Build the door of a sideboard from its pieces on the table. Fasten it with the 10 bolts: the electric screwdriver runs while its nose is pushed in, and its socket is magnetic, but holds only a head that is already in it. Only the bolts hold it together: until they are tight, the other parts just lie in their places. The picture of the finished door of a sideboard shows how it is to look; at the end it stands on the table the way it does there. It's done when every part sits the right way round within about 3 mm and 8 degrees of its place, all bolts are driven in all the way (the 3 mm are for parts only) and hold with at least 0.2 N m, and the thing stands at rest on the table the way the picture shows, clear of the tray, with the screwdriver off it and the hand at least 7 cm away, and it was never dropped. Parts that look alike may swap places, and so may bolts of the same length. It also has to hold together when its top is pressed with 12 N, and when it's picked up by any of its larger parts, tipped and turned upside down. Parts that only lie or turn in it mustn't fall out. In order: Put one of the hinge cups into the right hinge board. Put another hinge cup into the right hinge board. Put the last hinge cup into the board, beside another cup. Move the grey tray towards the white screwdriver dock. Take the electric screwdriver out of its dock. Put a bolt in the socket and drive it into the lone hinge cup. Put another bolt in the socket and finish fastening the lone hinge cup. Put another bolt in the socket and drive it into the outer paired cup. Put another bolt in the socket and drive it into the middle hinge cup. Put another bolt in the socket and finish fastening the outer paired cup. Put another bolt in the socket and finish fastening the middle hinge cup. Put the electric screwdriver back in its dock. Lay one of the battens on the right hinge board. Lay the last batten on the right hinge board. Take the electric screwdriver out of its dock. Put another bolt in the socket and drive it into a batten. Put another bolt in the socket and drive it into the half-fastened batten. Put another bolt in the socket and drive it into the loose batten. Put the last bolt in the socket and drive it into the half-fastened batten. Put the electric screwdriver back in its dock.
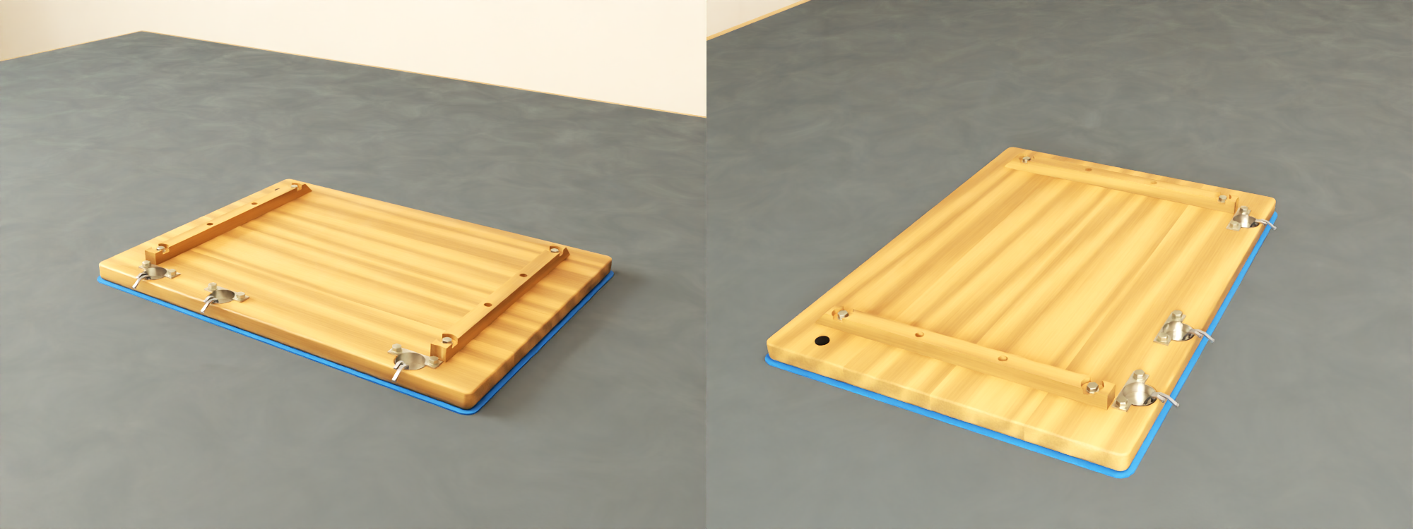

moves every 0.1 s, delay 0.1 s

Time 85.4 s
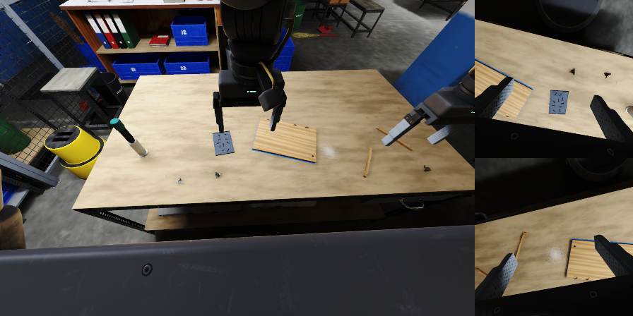C557 R607578313500600500400500495110e636491260 L505570317500600500400500495110e444489308

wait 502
R500501500 L500501500
R500506500e500506500 L500506500
R500514500e500514500 L500514500e500514500
R500522500e500523499 L500523500e500523499
R500528500e500529499 L500528500e500528499
R499530500e499531499 L499530500e499531499
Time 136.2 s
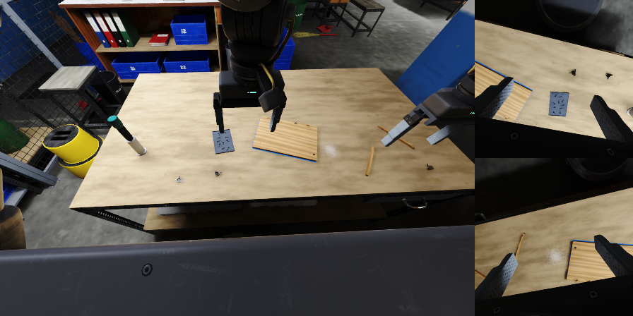C557 R607578313500600500400500495110e637493261 L505571317500600500400500495110e444491308

R499529500e498530499 L499528500e499530498
R500524500e497527498 L499524500e499527497
R500517500e497521497 L500517500e500521496
R500508500 L500508499
L500502499
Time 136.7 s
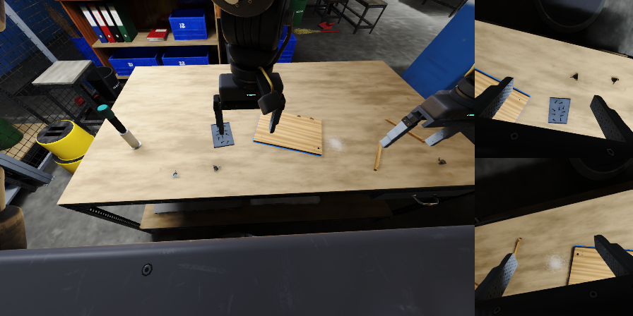C557 R607579313500600500400500495110e637491260 L505571317500600500400500495110e444489308

hold
hold
hold
hold
hold
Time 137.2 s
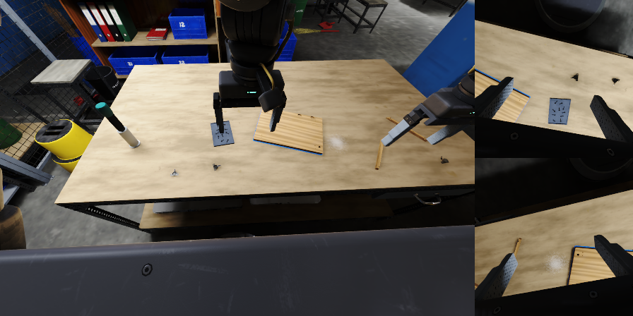C557 R607578313500600500400500495110e637491260 L505570317500600500400500495110e444489308

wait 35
B500500499
R501500498 L501500500 B496500492
R506500492500502500500 L506500499500502500500 B488500479
R514499482500504500500 L515499497500504500500 B480501463
R521499472501506500500 L523498493501506500500 B472501448
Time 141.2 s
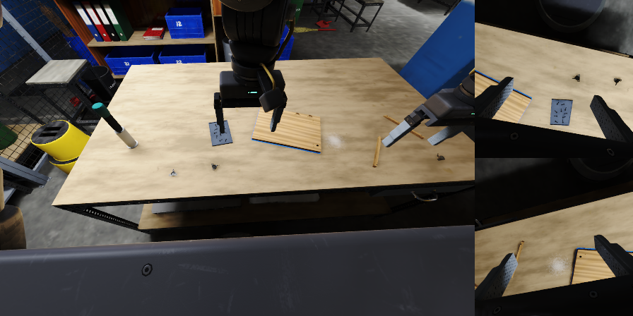C557 R609578311500600499400500497110e640492251 L507571316500600499400500497110e449489306

R523499470501507500500 L526498492501507500500 B466502438
R520500474500506500500 L522499495501506500500 B462502431
R514499479500505500500 L516499497500505500500 B460503427
R507499486500503500500 L509500498500503500500 B460503427
R503498493e499499492 B461503430
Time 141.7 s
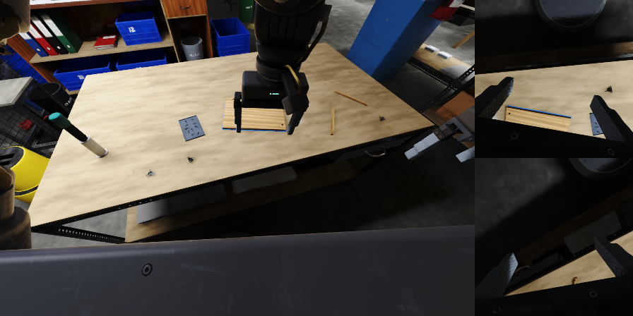C557 R617579301499600500400499506110e644499246 L516570316500600500400500506110e454489306

R499499500 L498500500 B464502437
R493499508500499499500 L492499502500498500500 B470502447
R487500516499497499500 L485500505500497499500 B476501458
R483500522499495499500 L481501506500495499500 B484501471
R480500526500494500500 L477501505500494500500 B493500487
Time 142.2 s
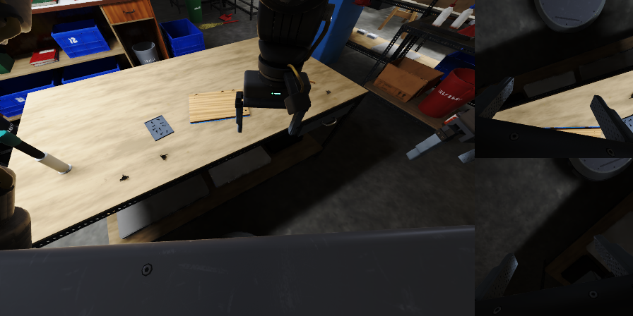C557 R616578302500600500400500506110e643497248 L515570316499600500400499505110e453489307

R480500526500494500500 L478501505499494500500 B504500490
R487500518 L485501504 B516500481
R499500502500500500500 L500501503499500500500 B528499463
R513501486500504501500 L515501500500504501500 B539498447
R521502476500506501500 L524501497500506501500 B547498437
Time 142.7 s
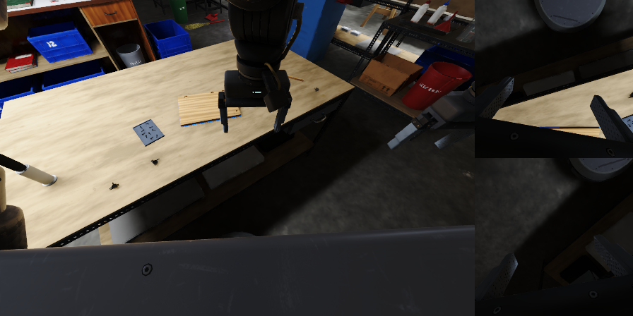C557 R611577309501600500400501499110e640492256 L508570317500600500400500499110e448489308

R519503477500506501500 L521500497500506501500 B553497432
R511500482500505500500 L513500498500505500500 B557496426
R506499487 L507500500 B557496426
L504500500 B554497431
R501500500 L501500499 B549497437
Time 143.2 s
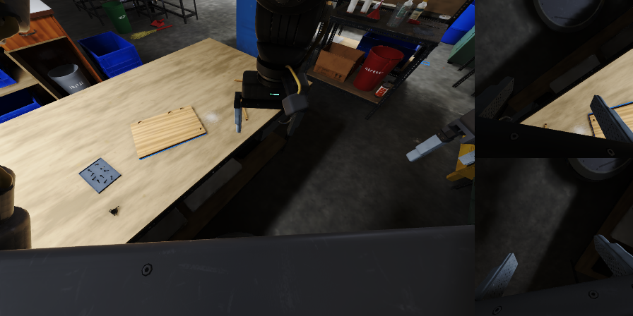C557 R617578299500600500400500507110e645498243 L516570315500600500400500507110e457489309

R497500507500499500500 L496500500500499500500 B541498446
R492499512500497499500 L490499500500497500500 B531498458
R486499518500495499500 L483499501500495500500 B520499475
R481498523500493500500 L479499500501494499500
R478498526500493500500 L475499500501493499500 B501500505
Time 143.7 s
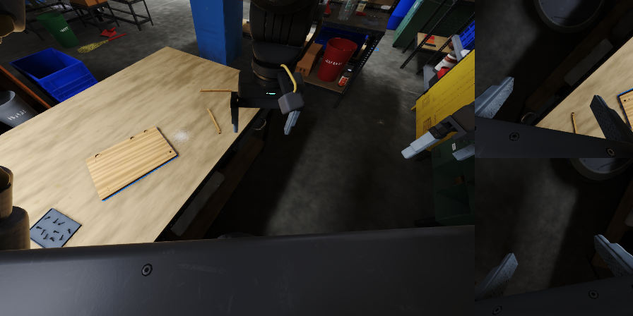C557 R613579305500600499400500503110e640493253 L511570316499600500400499503110e449489307

R477498525501493500500 L476499500500493500500 B499500514
R480499522501494500500 L479499501500494500500 B500500523
R483500520500495500500 L482500502500494500500 B500500532
R484501518500495500500 L484500501500495500500 B500500541
R483500516501495501500 L484500500500495500500 B500500549
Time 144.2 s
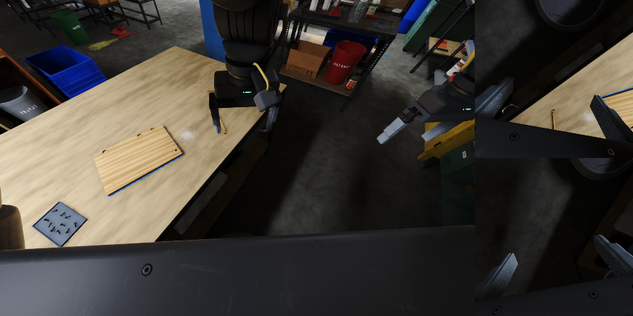C557 R604578317500600499400500492110e631488268 L501570317500600500400500491110e437489307

R484499514501496500500 L485500499500496500500 B500500555
R486499513500497500500 L486500499500497500500 B499500562
R487500512500497500500 L488500499500497500500 B499500569
R488500511500496500500 L488500500500497500500 B500500573
R489499509501497500500 L490499499500497500500 B501500578
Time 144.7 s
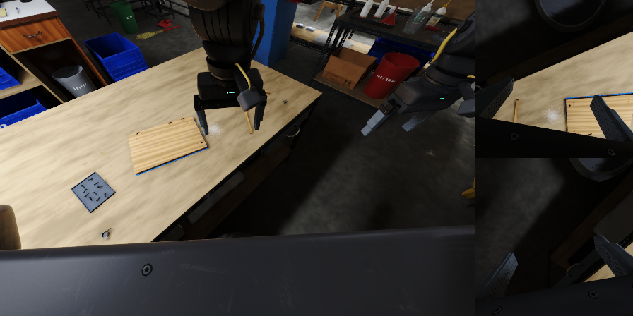C557 R597578324500600500401500485110e625485277 L495570317500600500401500485110e430489307

R491499508500497500500 L491499499500497500500 B500500581
R492499507 L493500499 B500500584
R494499504500498500500 L494500499500498500500 B500500585
R495500503 L496500499 B500500586
B500500584
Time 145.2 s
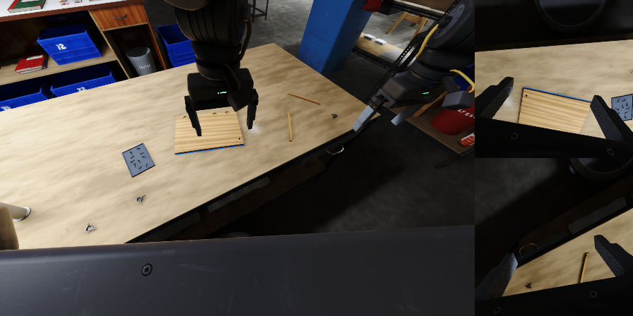C557 R593578327500600499402500481110e622484281 L491570317500600500402500481110e427490307

B500500584
R501499498 B500500580
R503499496501501500500 L502499500500501500500 B500500578
R505499495 L504499500 B500500572
R507500494500502500500 L507500500500502500500 B500500567
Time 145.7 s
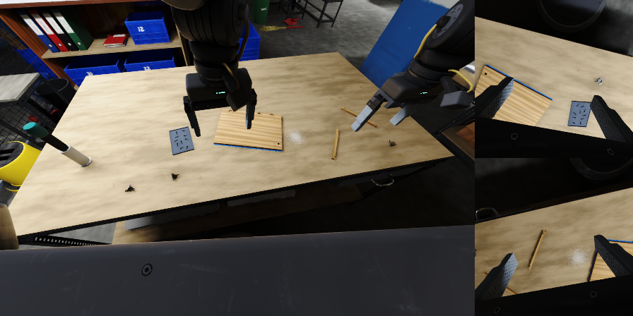C557 R593578327500600500402500481110e624484277 L491570317500600500402500481110e430490309

R509500492500503500500 L509500500500503501500 B500500561
R511500490500503500500 L509500500500503501500 B500500554
R512500489500503500500 L511500500500503500500 B500500547
R513500488500503500500 L512500500500503500500 B500500538
R514500487500504500500 L513500500500504500500 B500500530
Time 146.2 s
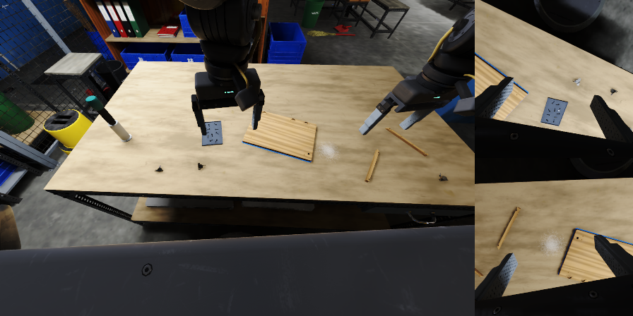C557 R598578323500600500401500486110e628486272 L496570317500600500401500486110e435490308

R514500485500504500500 L514499500500504500500 B500500521
R515500484500504500500 L515499499500504500500 B500500512
R515500483500504500500 L515500499500504500500
R514500485500504500500 L514500499500504500500
R510500489500503500500 L511500499500503500500
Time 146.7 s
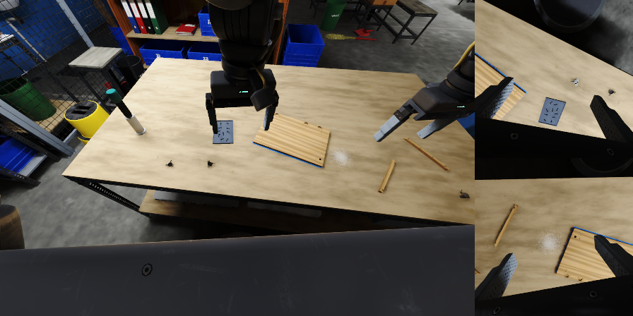C557 R605578315500600500400500493110e635489262 L503570317499600500400499493110e443489309

R506500493499502500500 L506500500500502500500
hold
L500500500
hold
hold
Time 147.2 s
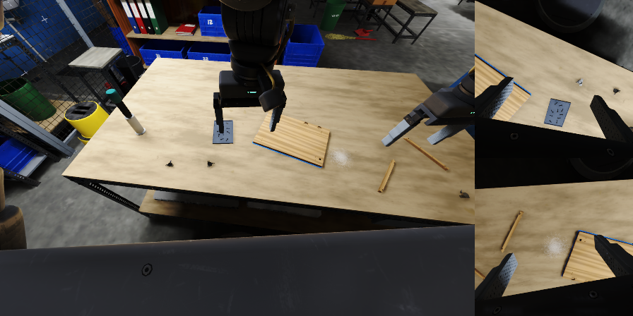C557 R607578313500600500400500495110e636490260 L505570317499600500400499495110e444489308

hold
L499500500
L499500500
L500500500
hold
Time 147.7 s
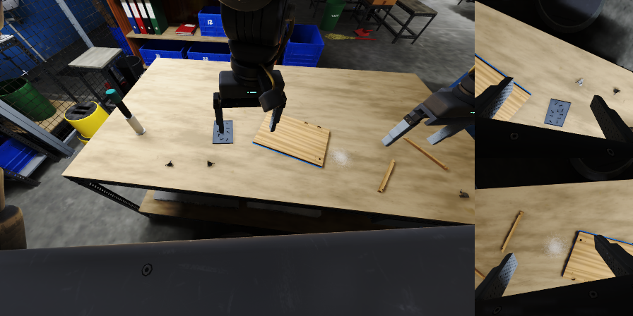C557 R607578313500600500400500495110e636490260 L505570317499600500400499495110e444489308

hold
hold
hold
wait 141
R501499500
R504499501501500500500
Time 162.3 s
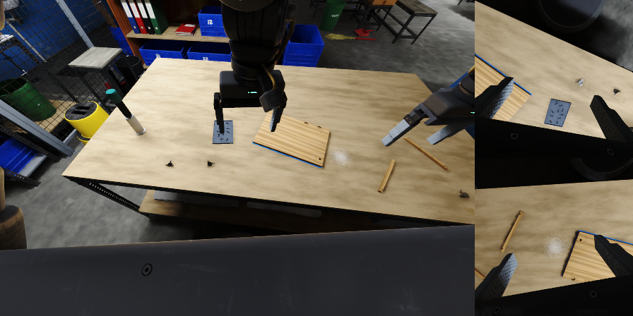C557 R607578313500600500400500495110e636490260 L505570317499600500400499495110e444489308

R508498502502500501500
R511497503503500501500e504503490
R515496504503499501500
R519495504504499501500e506503485
R523495504505499502500
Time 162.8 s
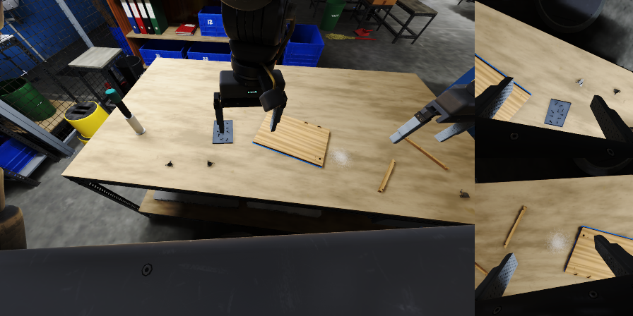C557 R614576315498600504400498494110e639492255 L505570317499600500400499495110e444489308

R528495503506499502500e510508480
R532496503506499501500
R535497502506498501500
R537499500507497501500e511516476
R539501498507497501500
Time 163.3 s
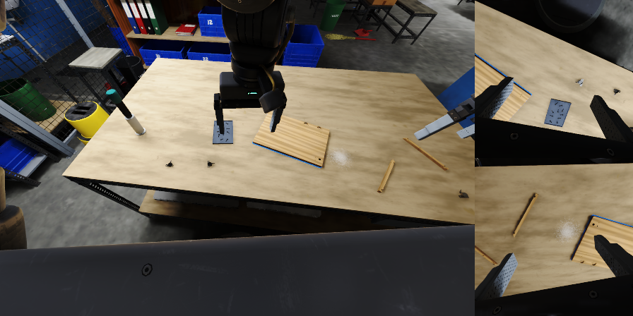C557 R630575316494599515401496491110e644498244 L505570317499600500400499495110e444490308

R541504496507497501500
R543508495507496501500
R543512494507494501500e513528479
R543517492507493501500e513532481
R541522491506493500500e513534484
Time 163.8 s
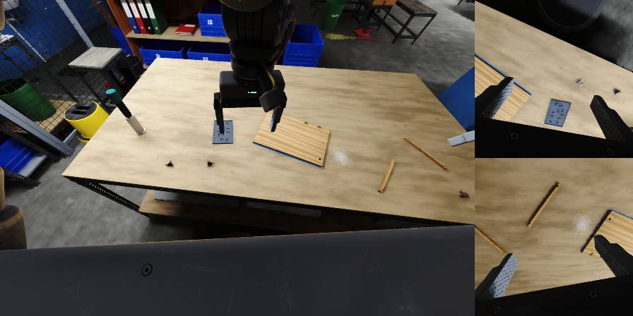C557 R651579313489596526402494481110e650511233 L505570317499600500400499495110e444489308

R539526491505492500500e512534488
R536530491505490499500e511535492
R532534492505489499500e510536495
R528537493504488498500e509536499
R525539495503486498500e508534504
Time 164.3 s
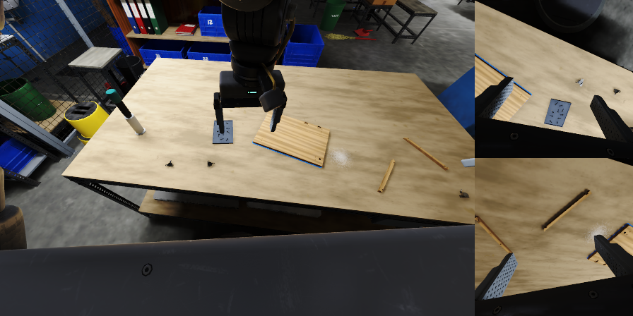C557 R668595309484593533407497464110e656529229 L505570317499600500400499495110e444490309

R521539497503485497500e506533509
R518538500502484496500e505531512
R515537501502483495500e504529515
R513534503501482495500e503524517
R511531504501481494500e502520519 Le500499501
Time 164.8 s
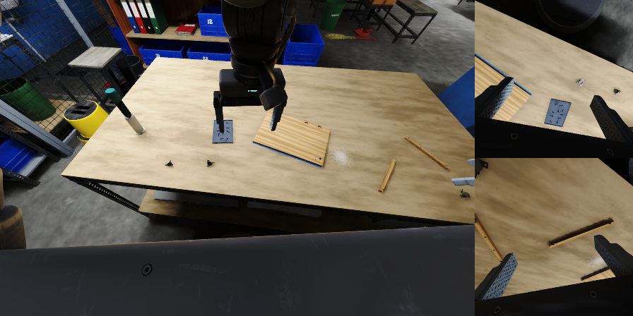C557 R677613309480593531421504439110e658542236 L505569317499600500400499495110e444489308

R511528504500481493500
R512521507501480492500e501512522
R512521504500480492500
R512513505500481492500
R514509504499482492500
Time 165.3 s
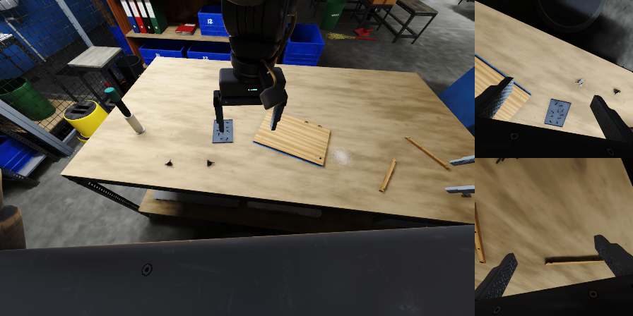C557 R683624311482595525447513416110e658548246 L505569317499600500400499495110e444488308

R514504504499483491500
R515501503499483491500e498498520
R516497503499484491500
R517495501498486492500e498492517
R516493500498487492500 Le500501500
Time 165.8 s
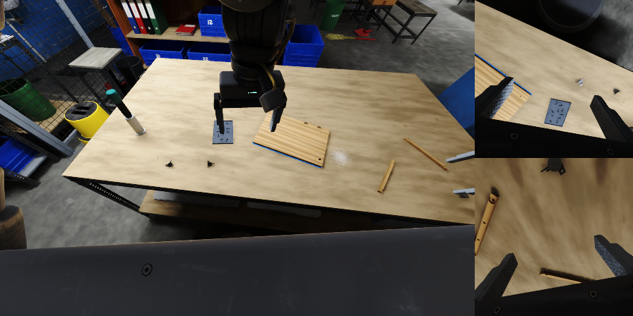C557 R690626313489597520473516405110e658549254 L505571317499600500400499495110e444490308

R516491500498488493500e498491511
R514491498498490493500 Le499503498
R514488499499491494500e498487507
R512492497498493495500 Le499504497
R510490499499494496500e499488504
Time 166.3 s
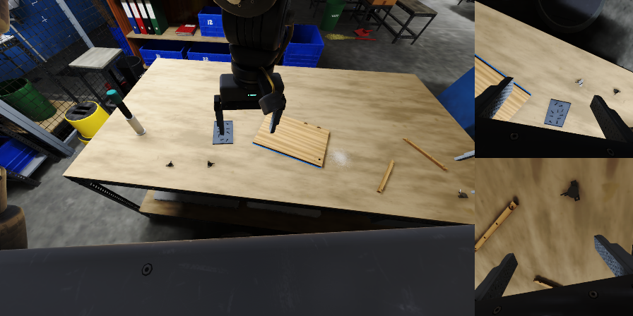C557 R699622312497599516494516401110e656547261 L505572317499600500400499495110e444490309

R507495497499496497500 Le499504497
R505494500500497498500e500491500
R503499498 Le500504497
R501497501500499499500e500494500
Le500504498
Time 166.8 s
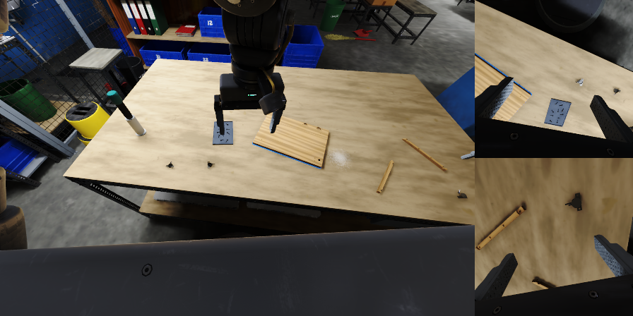C557 R701620311500599514499514401110e656545262 L505571317499600500400499495110e444490309

Re500495498
Le499504498
Re500495500
Le500503498
hold
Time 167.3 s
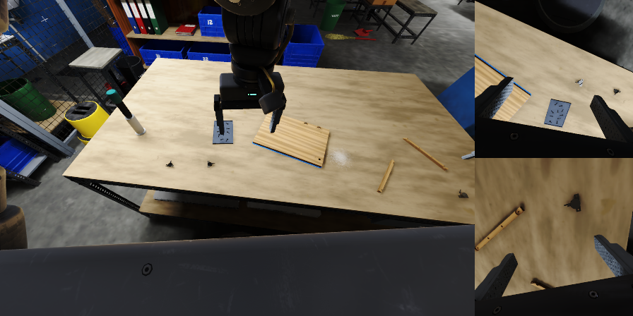C557 R701620311500599515499515401110e656546262 L505571317499600500400499495110e444491309

hold
hold
hold
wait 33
R501501499500500500460
R505504494500500500460
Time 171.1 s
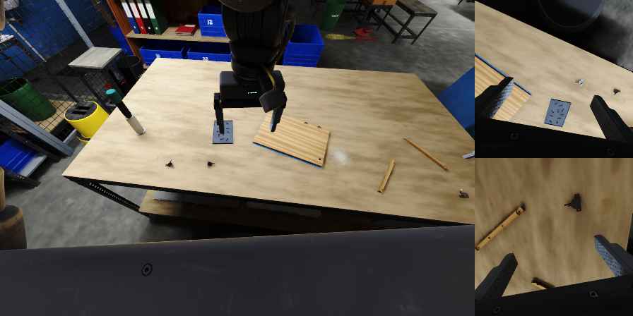C557 R701619312500599515499515401110e656545262 L505570317499600500400499495110e444489308

R511509488500500500460
R518517480500500500460
R523524476500500500461
R522527477
R517525484
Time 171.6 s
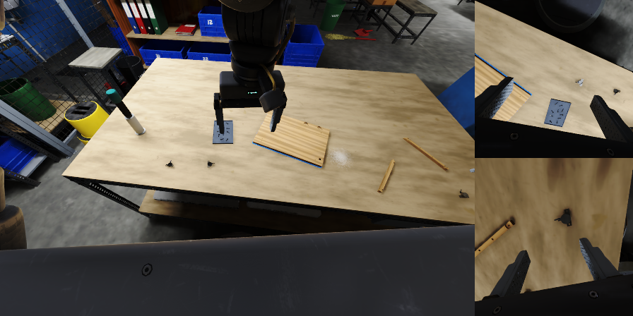C557 R709627303500599515499515401057e655548266 L505570317499600500400499495110e444489309

R509518492
R503511498
hold
R500501500
hold
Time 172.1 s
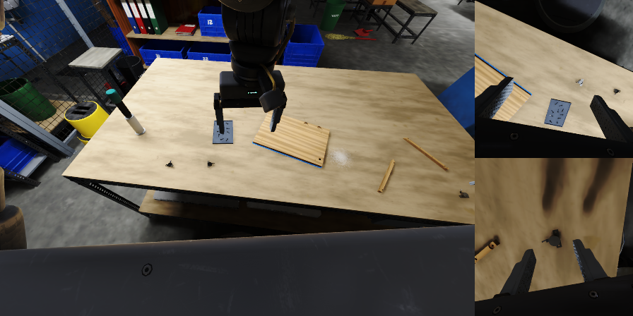C557 R712634300500599515499515401054e655551267 L505570317499600500400499495110e444489308

hold
hold
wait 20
R499500499500500500473
R499502500
R500505501
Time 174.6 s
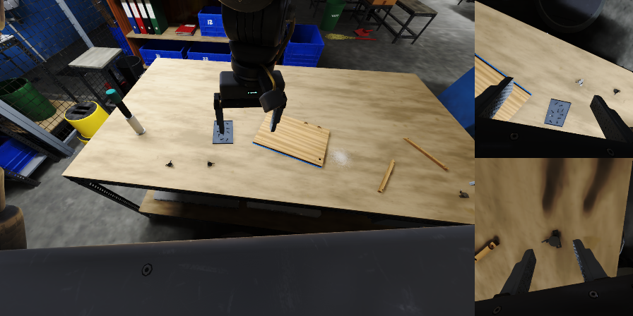C557 R712634300500599515499515401047e655551267 L505570317499600500400499495110e444489308

R500510502
R500514502
R500516502
R500515502
R500511501
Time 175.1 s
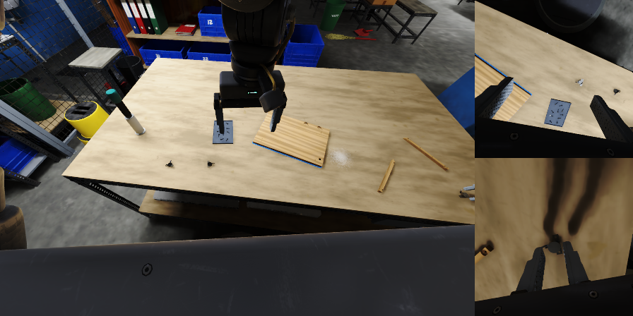C557 R712640301500599514499514401027e655554268 L505570317499600500400499495110e444489308

R500507501
hold
hold
R499500500500500500473
hold
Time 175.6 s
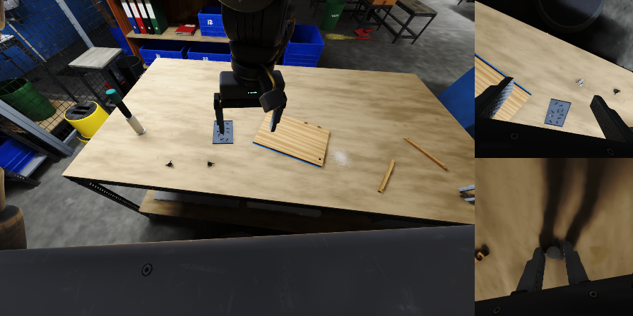C557 R712643301500599515499515401027e654556268 L505570317499600500400499495110e444489308

hold
hold
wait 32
R500499500 L499500500500499499460
R500496500 L499502501500495498460e494498499
R498492500500499500500 L498505504500490495460e487499501
